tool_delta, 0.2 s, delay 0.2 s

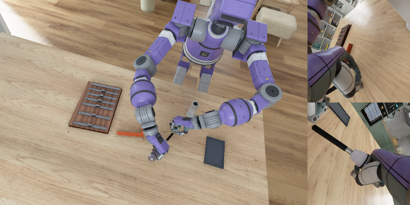R 121 860 318, -15 92 -36, 85 -7 -52, 0, tips 35 64 102, 20 38 68, 5 37 67, -9 34 62. L 220 883 457, -27 91 -30, 81 5 -59, 0, tips 18 -41 106, 20 -53 108, 6 -45 62, -10 -43 55. Base. Camera 902, 11 81 58, 99 -13 0

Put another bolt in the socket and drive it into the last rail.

R514506506499502499500t499501499i501508489m500507493r499508492 L500500499t500496498i500503498m500501501r500500500 B500500500
